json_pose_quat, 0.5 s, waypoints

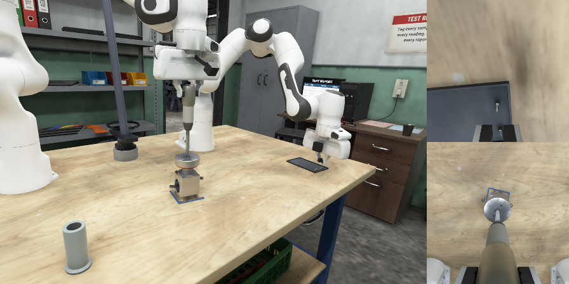R 428 15 322, 0 0 -100, 0 -100 0, 37. L 573 603 42, 0 0 -100, 97 -23 0, 10. Camera 1004 -402 389, -71 64 -28, 66 75 5
{"right": {"position": [0.428, 0.015, 0.322], "rotation": [0.000, -1.000, 0.000, 0.001], "gripper": 0.037}, "left": {"position": [0.573, 0.603, 0.042], "rotation": [0.001, -0.783, -0.622, 0.001], "gripper": 0.010}}

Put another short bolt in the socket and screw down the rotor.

{"right": {"position": [0.428, 0.015, 0.314], "rotation": [-0.001, -1.000, 0.000, 0.000], "gripper": 0.027}, "left": {"position": [0.572, 0.606, 0.020], "rotation": [0.001, -0.797, -0.604, 0.001]}}
